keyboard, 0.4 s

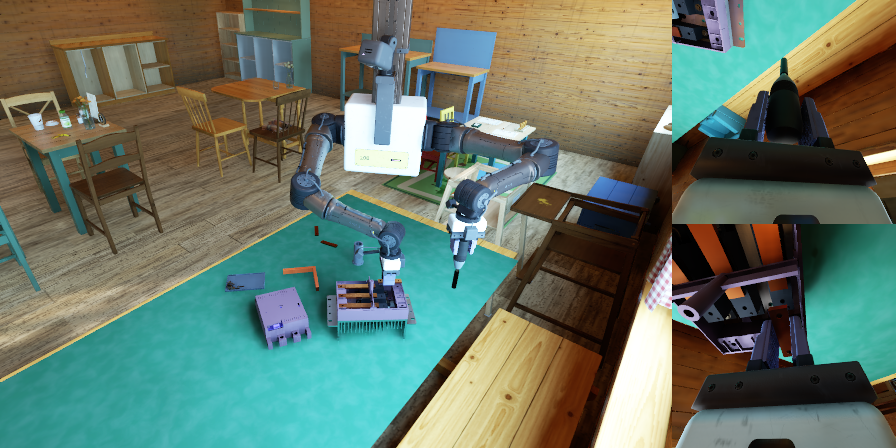R 178 862 1046, 0 100 -1, -3 1 100, 18. L 374 678 967, 0 100 0, 100 0 4, 37. Base. Camera 1024, 0 53 85, 100 0 0

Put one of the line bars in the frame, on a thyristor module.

R> d1 f7 w1 x17 L> x36
